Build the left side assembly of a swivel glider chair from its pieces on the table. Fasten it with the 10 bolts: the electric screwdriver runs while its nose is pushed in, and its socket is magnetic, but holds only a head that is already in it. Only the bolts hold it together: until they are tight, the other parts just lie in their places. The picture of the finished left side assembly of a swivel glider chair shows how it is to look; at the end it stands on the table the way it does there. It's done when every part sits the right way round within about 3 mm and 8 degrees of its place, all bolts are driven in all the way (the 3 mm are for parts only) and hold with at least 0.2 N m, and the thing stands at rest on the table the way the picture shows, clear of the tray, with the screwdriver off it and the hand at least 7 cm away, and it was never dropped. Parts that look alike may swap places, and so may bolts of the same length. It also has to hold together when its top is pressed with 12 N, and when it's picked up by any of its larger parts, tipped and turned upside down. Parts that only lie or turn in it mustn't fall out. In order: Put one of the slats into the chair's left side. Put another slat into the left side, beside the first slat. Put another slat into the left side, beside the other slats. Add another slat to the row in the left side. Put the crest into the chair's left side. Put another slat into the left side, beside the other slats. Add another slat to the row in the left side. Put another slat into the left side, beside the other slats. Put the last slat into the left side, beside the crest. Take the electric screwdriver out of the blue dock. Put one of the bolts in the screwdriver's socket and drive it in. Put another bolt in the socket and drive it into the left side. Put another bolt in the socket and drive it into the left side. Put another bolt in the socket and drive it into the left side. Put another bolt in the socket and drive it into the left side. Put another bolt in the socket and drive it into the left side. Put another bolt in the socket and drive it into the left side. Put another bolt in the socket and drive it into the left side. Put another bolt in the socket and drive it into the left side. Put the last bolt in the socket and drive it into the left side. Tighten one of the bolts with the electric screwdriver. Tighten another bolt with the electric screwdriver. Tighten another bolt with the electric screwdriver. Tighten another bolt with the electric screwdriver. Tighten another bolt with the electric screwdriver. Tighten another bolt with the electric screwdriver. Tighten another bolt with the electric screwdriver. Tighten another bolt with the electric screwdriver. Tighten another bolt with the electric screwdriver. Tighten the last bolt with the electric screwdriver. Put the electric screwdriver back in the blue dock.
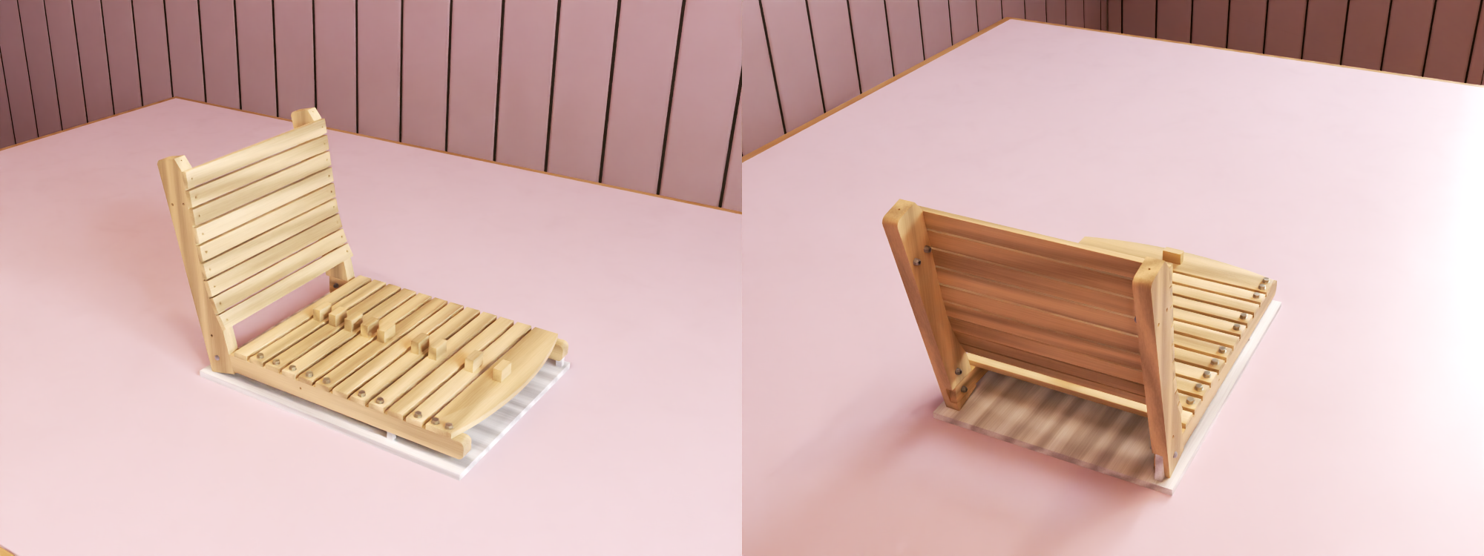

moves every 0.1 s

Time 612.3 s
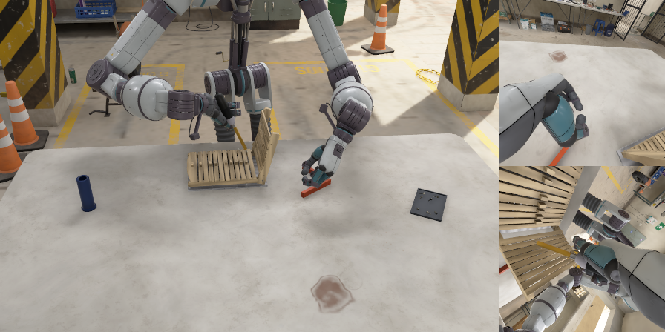C533 R502681614599506515484541590000t585617598i531559601m507549587e375673661 L548719568437576514495478597002t524458633i527425636m509446593e598689697

R505504528506494518500 L525504500504483496500
R506505528506494518500 L524502500505483496500e506501510
R506508529506494517500 L525502500505482496500
R505511530506495517500 L525502500505482496500
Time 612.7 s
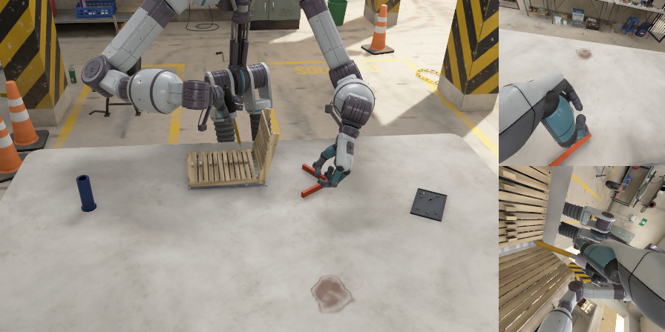C533 R504685628593529524468526591000t585617598i531559601m507549587e373668654 L559721567439579503468472591002t524458633i527425636m509446593e600690702

R504515533506495516500 L523503500505483496500
R502517532505495514500 L523502499504483495500
R499519526503496510500 L522502499505482495500
R498519518502498506500e501505507 L521501499505482496500
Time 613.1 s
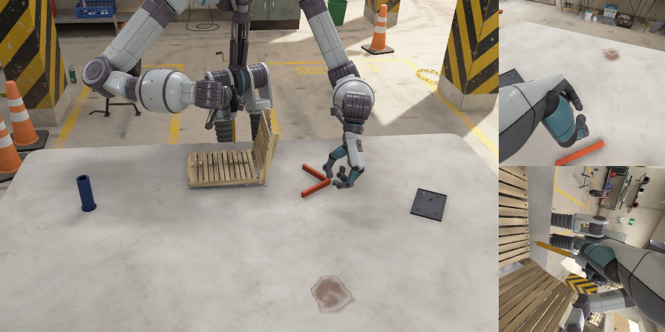C533 R504693640585542531460514590000t585617598i531559601m507549587e375668652 L569722567444582493444468576002t524458633i527425636m509446593e599691704

R498518509 L520501498505483496500
R499515503 L520503498505483495500
R499509500 L519504498505483495500
R500503500 L519503499505483496500
